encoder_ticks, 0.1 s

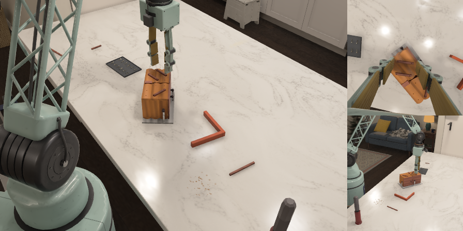R joints 9 26 119 0 36 -158, 656 -94 152, 1 0 -100, -52 -86 0, 66. Torso joints 11. Base. Camera -384 -426 822, 73 20 -65, 26 -97 0
2147,2340,3398,2045,2453,255,66,11,0,0,2048

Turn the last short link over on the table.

2147,2338,3396,2045,2458,255,66,11,0,0,2048
